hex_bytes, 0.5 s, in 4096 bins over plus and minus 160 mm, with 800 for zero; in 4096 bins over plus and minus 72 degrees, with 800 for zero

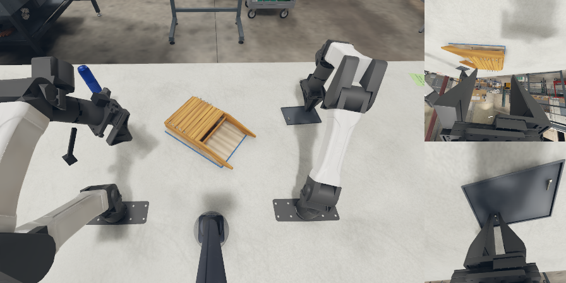R 414 617 569, -2 100 2, -100 -2 -6, 14. L -262 452 332, 47 75 46, -67 -3 74, 70. Camera 1392, 0 84 55, 100 0 0

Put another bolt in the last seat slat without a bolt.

8348187AE7FC81E82AFFF800800800800800800115
